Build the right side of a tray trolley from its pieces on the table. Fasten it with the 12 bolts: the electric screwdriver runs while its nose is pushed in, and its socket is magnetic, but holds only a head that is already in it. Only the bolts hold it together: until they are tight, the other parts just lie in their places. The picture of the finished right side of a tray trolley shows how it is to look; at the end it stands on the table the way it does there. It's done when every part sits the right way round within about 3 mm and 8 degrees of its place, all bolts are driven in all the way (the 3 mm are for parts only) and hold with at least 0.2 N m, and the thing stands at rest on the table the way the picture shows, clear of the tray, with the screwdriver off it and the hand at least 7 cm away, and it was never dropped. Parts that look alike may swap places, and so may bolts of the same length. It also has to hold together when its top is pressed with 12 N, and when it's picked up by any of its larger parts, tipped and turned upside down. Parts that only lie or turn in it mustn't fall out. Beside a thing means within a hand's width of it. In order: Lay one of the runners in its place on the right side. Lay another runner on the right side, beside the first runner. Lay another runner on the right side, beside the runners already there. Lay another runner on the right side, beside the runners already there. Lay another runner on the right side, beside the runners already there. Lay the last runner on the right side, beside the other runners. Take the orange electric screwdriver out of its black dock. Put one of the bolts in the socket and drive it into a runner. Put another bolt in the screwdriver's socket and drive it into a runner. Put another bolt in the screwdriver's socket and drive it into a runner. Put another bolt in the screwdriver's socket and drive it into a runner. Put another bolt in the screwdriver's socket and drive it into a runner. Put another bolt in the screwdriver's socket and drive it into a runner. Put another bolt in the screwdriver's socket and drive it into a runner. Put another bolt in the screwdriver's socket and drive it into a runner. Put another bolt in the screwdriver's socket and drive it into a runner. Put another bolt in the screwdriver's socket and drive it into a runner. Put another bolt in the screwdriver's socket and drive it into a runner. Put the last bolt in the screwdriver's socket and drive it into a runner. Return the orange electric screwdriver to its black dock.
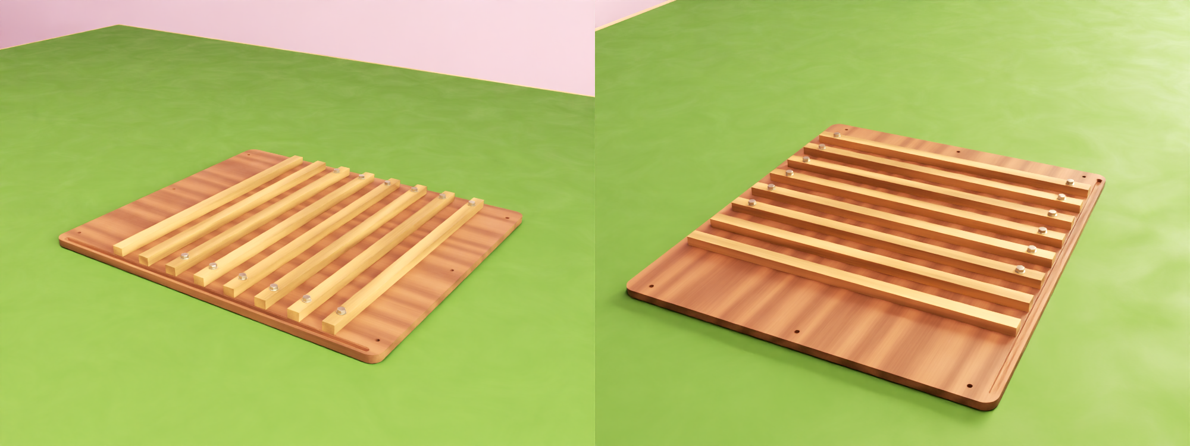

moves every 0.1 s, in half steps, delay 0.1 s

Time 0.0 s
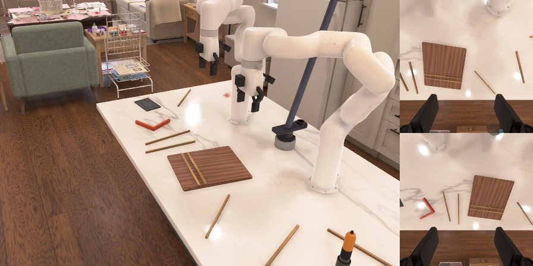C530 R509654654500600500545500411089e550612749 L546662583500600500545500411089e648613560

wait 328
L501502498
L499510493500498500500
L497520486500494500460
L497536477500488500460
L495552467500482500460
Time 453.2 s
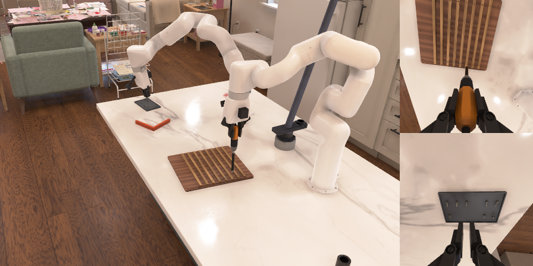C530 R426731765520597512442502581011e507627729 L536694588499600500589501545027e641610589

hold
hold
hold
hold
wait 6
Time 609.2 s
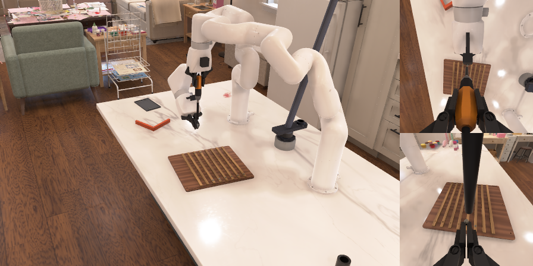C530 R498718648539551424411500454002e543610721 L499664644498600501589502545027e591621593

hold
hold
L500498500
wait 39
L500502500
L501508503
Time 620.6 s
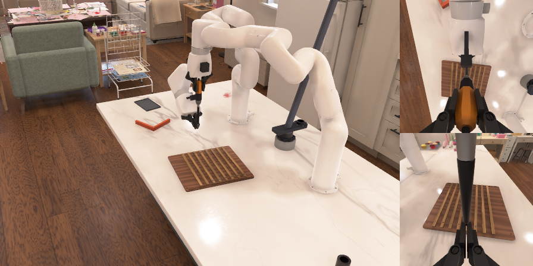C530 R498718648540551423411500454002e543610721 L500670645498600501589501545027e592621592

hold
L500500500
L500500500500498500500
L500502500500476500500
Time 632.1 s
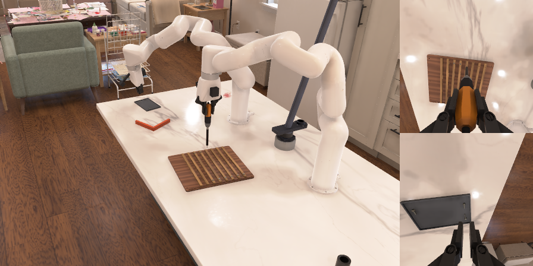C530 R415731777513597523446488583011e500634726 L510694638498600501589501545027e604614587

hold
hold
hold
hold
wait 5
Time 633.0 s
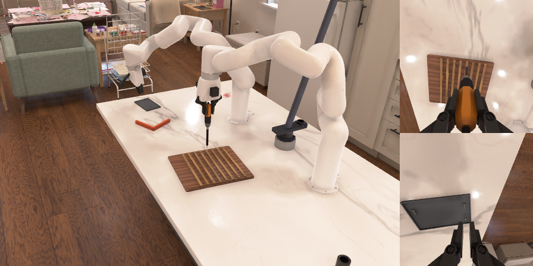C530 R415731777513597523446488583011e500634726 L510694638498600501589501545027e604614587

hold
hold
R500504500 L500500500
R500512500 L499502502
R500526500 L499508502
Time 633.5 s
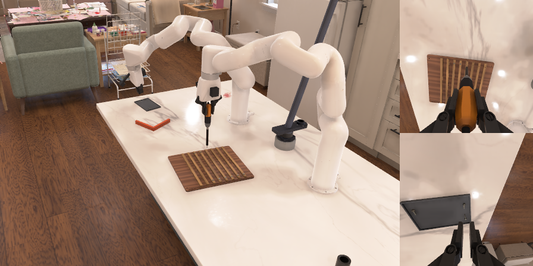C530 R415731777513597523446488583011e500634726 L510694638498600501589501545027e604614587

R499542502 L499514502
R499548502 L499518502
R502544501500498500500 L499516502
R499530502 L501512503
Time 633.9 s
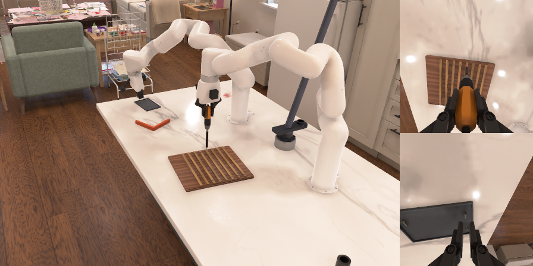C530 R415740777513597523445488583011e497637726 L510698638499600501589501545027e603614587

R499522502 L500508500
R501514498 L500506500
L500504500
R502502494
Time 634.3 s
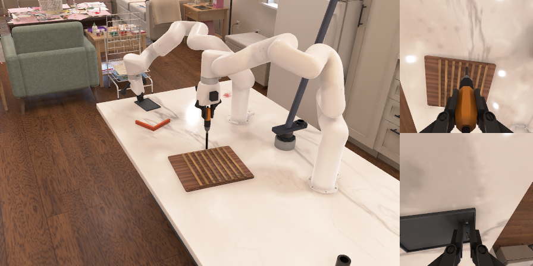C530 R415744777513597523445488583011e496639726 L510700638498600501589501545027e603615587

R506500492 L500500500
R508500486
R508498486
R507496490
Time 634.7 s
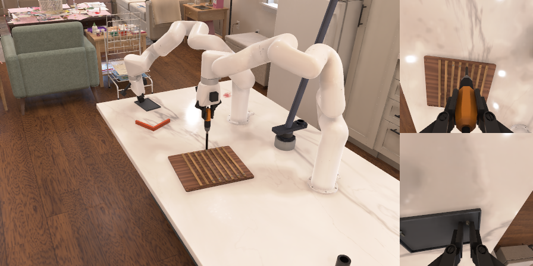C530 R416745774513597523445488583011e497637725 L510700638498600501589501545027e602615588

R504494495
R502492501500498500500
R501488503499494497500
R498486504495486496500
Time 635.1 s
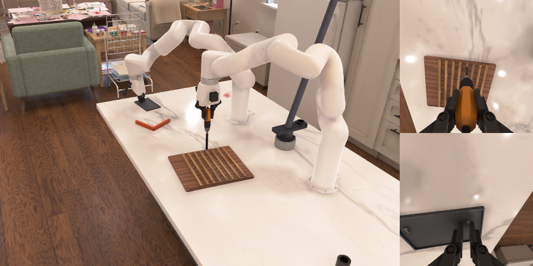C530 R417743774512597523444488582011e498636725 L510700638498600501589501545027e602615588

R499488506494476493500
R500492509494470493500
R499494506492468492500
R502496510492466492500
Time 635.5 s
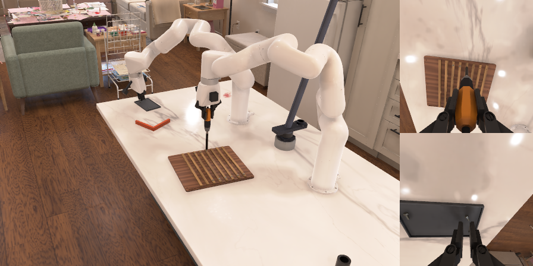C530 R417741776513597521427495569011e498635728 L510700638498600501589501545027e602615587

R501494507492466492500
R501494507494470493500
R499496506495478496500
R498498504496486498500
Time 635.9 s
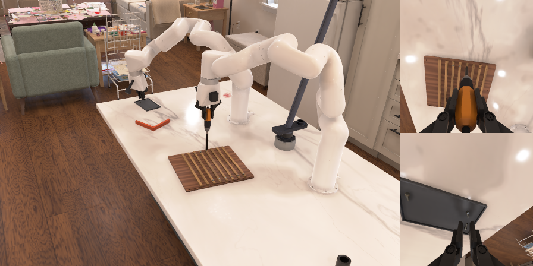C530 R417740777513597520415501553011e499635730 L510700638498600501589501545027e602615587

hold
hold
hold
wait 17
R500502500503498497500 L500502500
